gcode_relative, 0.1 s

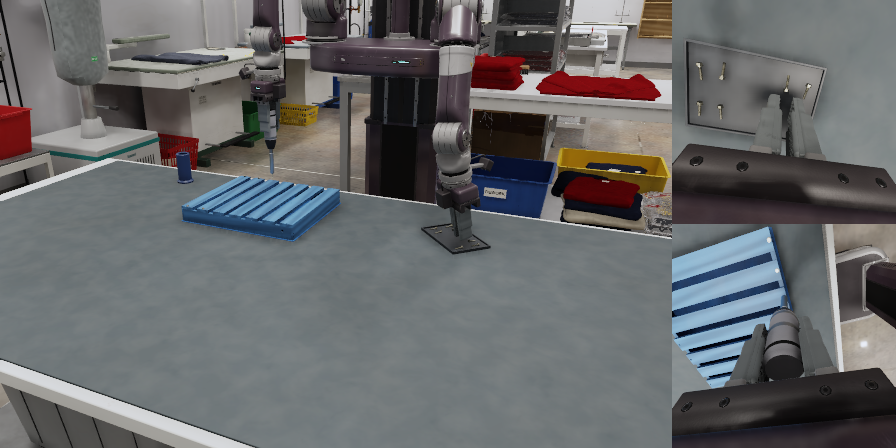R 305 -244 194, -1 -1 -100, -100 9 1, 33. L 445 318 33, -16 16 -97, 72 69 -1, 12. Base. Camera 1628 515 532, -85 -36 -38, -39 92 0

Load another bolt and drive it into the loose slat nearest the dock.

T1 G91 G1 X-0.6 Y1.4 Z-1.0 A0.0 B0.0 C0.0 S0.0
